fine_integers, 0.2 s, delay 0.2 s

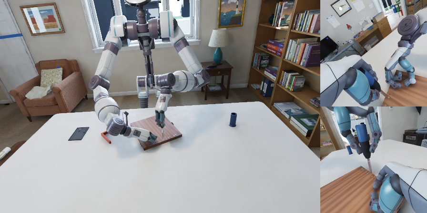R 653 43 31, -55 32 -77, 50 86 0, 0, tips 24 43 134, 27 73 136, 8 54 93. L 664 127 157, 3 -1 -100, -98 17 -3, 21, tips 22 -37 153, 34 -80 155, 9 -76 154. Base. Camera 1546 199 760, -87 -7 -49, -4 100 -9
65349,4345,3128,-6425,-23735,-2305,0,2384,4350,13350,2726,7325,13571,831,5414,9304,66350,12747,15702,-20076,23942,-354,2092,2152,-3657,15289,3372,-7967,15461,892,-7611,15376,0,0,0

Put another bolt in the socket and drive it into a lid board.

65329,4344,3127,-6426,-23734,-2304,0,2421,4330,13374,2725,7334,13568,830,5415,9315,66332,12744,15778,-20075,23942,-358,570,2752,-6757,14089,2987,-5667,14563,870,-6745,15023,-5,4,-1
